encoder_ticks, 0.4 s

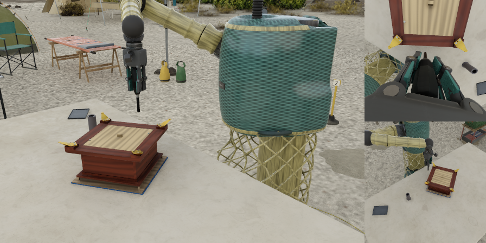R joints 119 30 76 117 -67 -79 40, 580 18 293, 0 1 -100, 68 -73 -1, 29. Torso joints 584. Base. Camera 788 1321 661, -27 -89 -37, -96 30 -1
3407,2388,2909,3384,1290,1148,2497,29,584,0,0,2048

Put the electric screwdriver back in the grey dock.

3386,2472,2877,3352,1252,1126,2387,0,586,0,0,2048
